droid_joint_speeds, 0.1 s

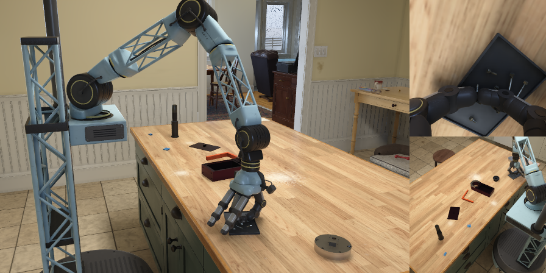R joints 31 54 -24 101 30 33 90, 492 -507 768, -5 -1 -100, -95 -32 5, 0, tips 0 -13 158, 30 121 160, 0 10 160, -30 124 158. Torso joints 506. Camera -14 -1526 1362, 32 91 -26, 94 -33 0

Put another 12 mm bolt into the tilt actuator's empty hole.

[0.00, 0.00, 0.00, 0.00, 0.00, 0.00, 0.00, 1.00, 0.000, 0.000, 0.000, 0.000, -0.009, 0.006, 0.000, 0.000, 0.000, 0.000, -0.009, 0.008, 0.000]
